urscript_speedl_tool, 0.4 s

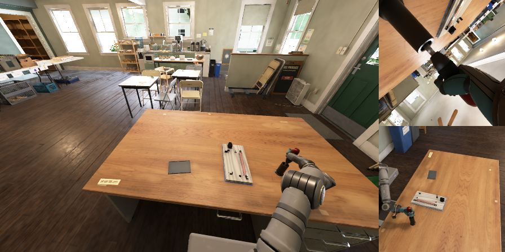R 616 560 515, 60 6 80, -80 8 60, 0, tips 30 55 85, 16 30 60, 5 29 59. Base. Camera 732, 0 59 80, 100 0 0

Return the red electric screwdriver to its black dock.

speedl(in_tool([0.016, 0.002, 0.001, 0.00, 0.00, 0.00]), a=5)
rq_move(255)
set_thumb([0.000, 0.000, 0.000])
set_index([0.000, 0.000, 0.000])
set_middle([-0.002, 0.000, -0.003])
set_base([0.000, 0.000, 0.000])
